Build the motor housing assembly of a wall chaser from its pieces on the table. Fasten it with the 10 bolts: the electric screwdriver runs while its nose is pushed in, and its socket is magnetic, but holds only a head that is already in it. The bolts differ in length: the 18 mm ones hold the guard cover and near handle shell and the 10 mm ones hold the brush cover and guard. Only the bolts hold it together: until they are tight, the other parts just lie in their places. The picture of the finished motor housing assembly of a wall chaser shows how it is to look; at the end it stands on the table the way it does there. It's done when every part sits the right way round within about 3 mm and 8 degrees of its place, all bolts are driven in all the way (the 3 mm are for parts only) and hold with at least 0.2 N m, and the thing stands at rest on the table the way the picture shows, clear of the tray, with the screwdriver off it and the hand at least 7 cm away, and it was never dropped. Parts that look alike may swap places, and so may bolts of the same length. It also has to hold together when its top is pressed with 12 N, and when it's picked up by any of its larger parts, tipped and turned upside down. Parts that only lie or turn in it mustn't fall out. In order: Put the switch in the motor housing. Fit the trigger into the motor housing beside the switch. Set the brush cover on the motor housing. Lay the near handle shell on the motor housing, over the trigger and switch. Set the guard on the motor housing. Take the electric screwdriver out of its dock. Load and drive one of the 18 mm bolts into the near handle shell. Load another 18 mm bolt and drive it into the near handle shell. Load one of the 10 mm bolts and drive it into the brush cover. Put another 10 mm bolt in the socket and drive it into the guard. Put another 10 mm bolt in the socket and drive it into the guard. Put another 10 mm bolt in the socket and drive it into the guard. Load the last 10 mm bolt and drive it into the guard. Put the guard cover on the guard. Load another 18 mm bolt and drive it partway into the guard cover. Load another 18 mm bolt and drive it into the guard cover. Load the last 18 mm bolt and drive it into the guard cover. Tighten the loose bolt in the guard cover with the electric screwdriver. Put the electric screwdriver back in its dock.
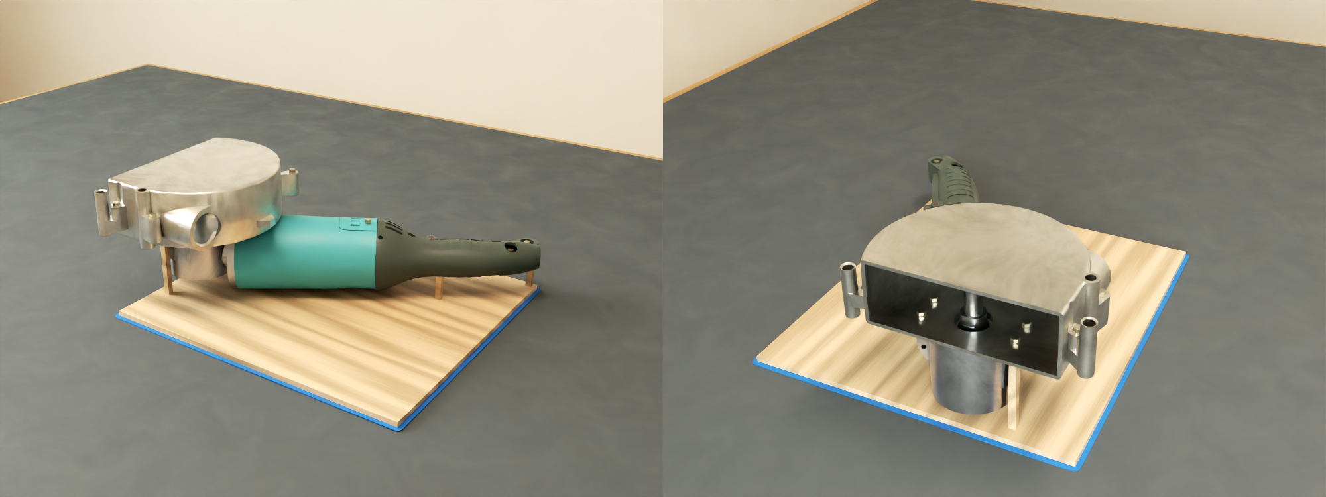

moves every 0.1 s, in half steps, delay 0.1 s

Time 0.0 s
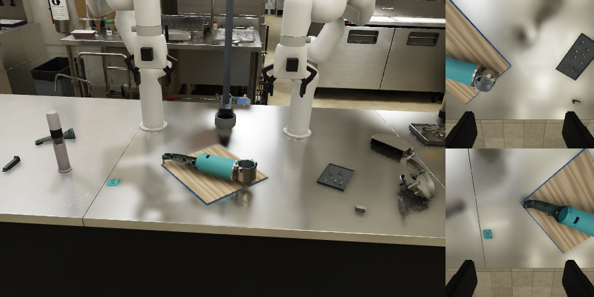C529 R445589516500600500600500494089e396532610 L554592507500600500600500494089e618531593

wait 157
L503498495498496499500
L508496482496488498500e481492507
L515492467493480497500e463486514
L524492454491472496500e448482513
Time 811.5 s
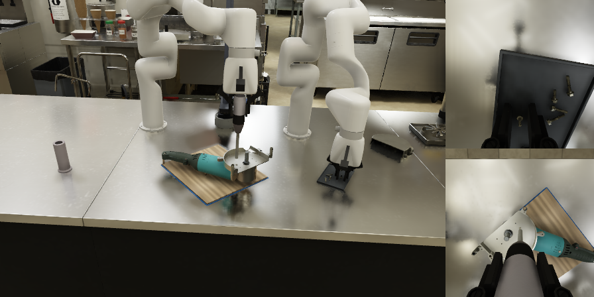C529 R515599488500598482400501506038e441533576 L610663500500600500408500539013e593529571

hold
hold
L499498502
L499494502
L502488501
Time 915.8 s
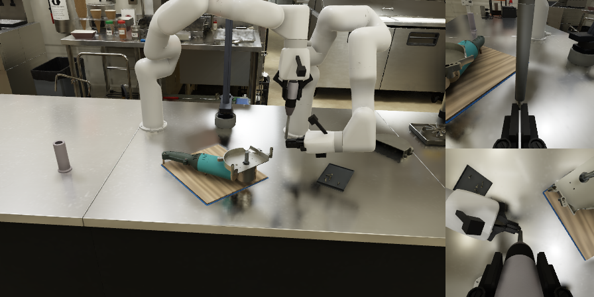C529 R563600527502598481400501495038e462542576 L566646527408522532532495595002e606539555

L500508500
R502498501 L499510502507500499500
R502498501500498500500 L499510502512500497500
R502500501500496500500 L498510504519500493500
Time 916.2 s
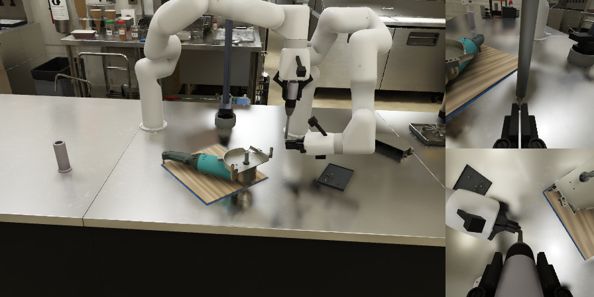C529 R563600527501598481400500494038e462542576 L566648527408521533532490594002e607540553

L500510504524500491500
L498506504526500492500
R500498500 L498504504523500493500
L499502502518500495500
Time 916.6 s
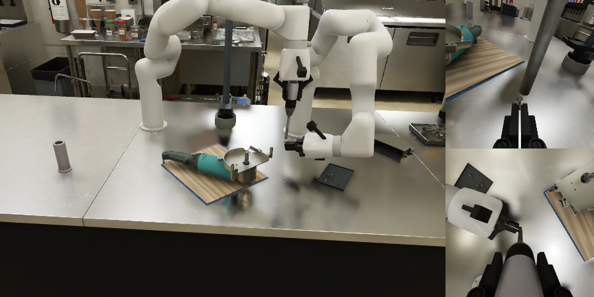C529 R563600527502598481400500493038e462542576 L566649528409521537531472591002e606542551

L501502503513500495500
L500502500508500497500
hold
L500500500
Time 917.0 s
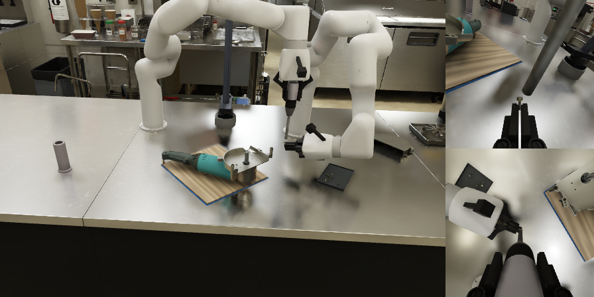C529 R563600527502598481400500493038e462542576 L566650528410520538530466589002e606543550

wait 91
L503500499
L508498497
L516496494
L523494489499500497500
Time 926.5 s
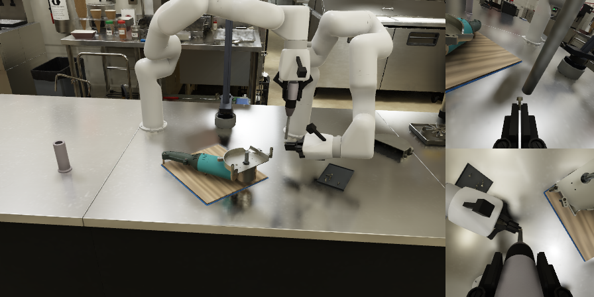C529 R563600527502598481400500493038e462542576 L567649528410520538530466589002e607543550

L531496486496500494500
L536498484493500490500
L540500481491500482500
L538502480487502476500
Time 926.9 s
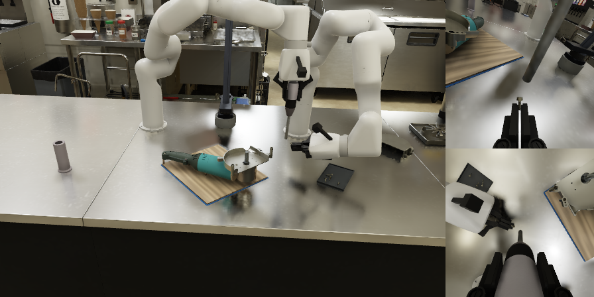C529 R563600527502598481400500493038e462542576 L574649525411526537528467590002e607541552

L533506480483504470500
L533508482482504467500
L535508481482502467500
L537510482482502467500
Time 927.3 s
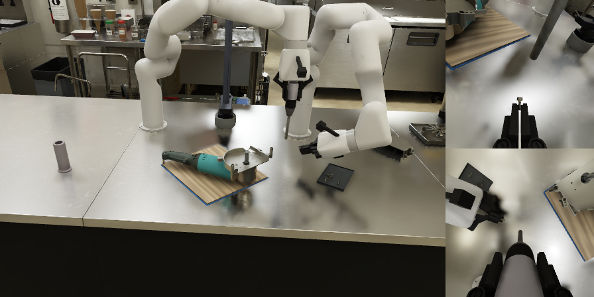C529 R563600527502598481400500493038e462542576 L581650520419548534523473593002e603535560

L535508481482504467500
L534506478480504467500
L536506479481504465500
L536508479483504466500
